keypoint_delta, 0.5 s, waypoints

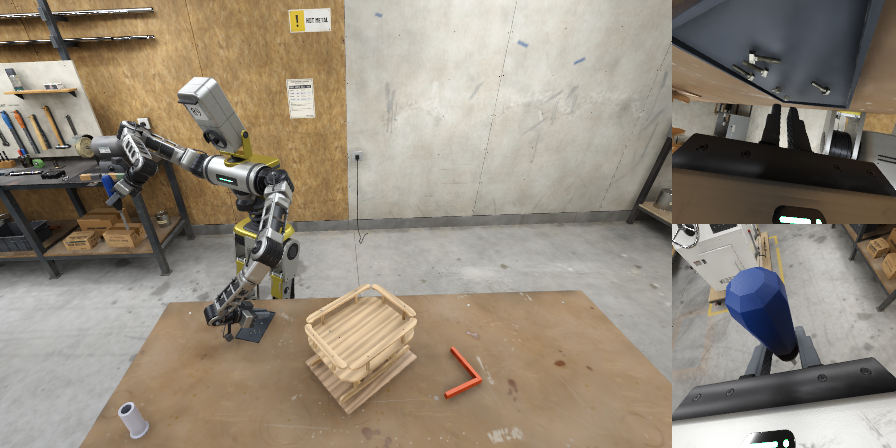R -864 507 1092, -80 60 -2, -2 0 100, 32. L -309 913 887, 63 56 54, -65 0 76, 11. Base. Camera 944, -2 51 86, 100 4 0

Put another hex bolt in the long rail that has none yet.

R500499500500500510501500491 L500511498495500505502500499 B500500500
